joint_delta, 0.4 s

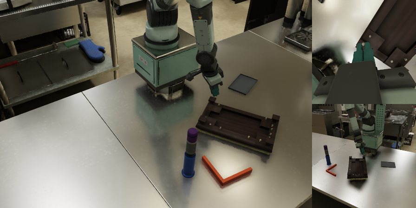R joints 21 42 24 143 -40 -4 -35, 295 49 106, 4 32 -95, 96 -28 -5, 6. Camera 972 -709 882, -63 42 -65, 56 83 0

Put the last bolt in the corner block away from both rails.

R581584444510491354482494
